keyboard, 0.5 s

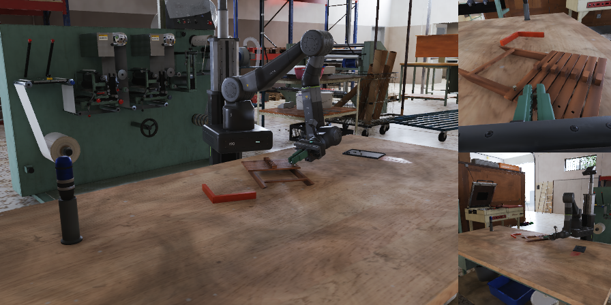R 226 379 1494, -73 26 -64, -66 -1 75, 6. Base. Camera 420, 0 23 97, 100 1 0

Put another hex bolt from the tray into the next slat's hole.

> d1 r2 w1 z15
